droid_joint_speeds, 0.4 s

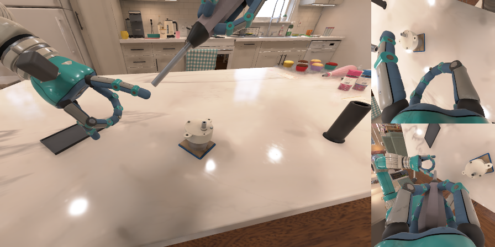R joints 69 51 -49 96 -58 70 -1, 444 -73 277, -20 76 -62, -64 -58 -50, 25, tips 0 -17 122, 20 0 122, 0 21 121, -19 0 122. L joints 70 62 -80 117 -81 40 -130, 397 105 117, 0 -63 -78, -99 13 -10, 0, tips 0 5 111, 86 0 116, 0 -4 111, -86 0 116. Torso joints 414. Base. Head -5 35. Camera 165 -8 263, 82 -7 -58, -8 -100 0

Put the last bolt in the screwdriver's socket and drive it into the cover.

[-0.02, -0.21, -0.15, 0.04, -0.20, -0.22, 0.13, 0.92, 0.000, 0.000, 0.000, 0.000, 0.000, 0.002, 0.000, 0.000, 0.000, 0.000, 0.000, 0.002, 0.00, 0.00, 0.00, 0.00, 0.00, 0.00, 0.00, 1.00, 0.000, -0.003, -0.001, 0.000, 0.000, 0.000, 0.000, 0.000, 0.000, 0.000, 0.000, 0.000, 0.000, 0.000, 0.000, 0.000, 0.00, 0.00]
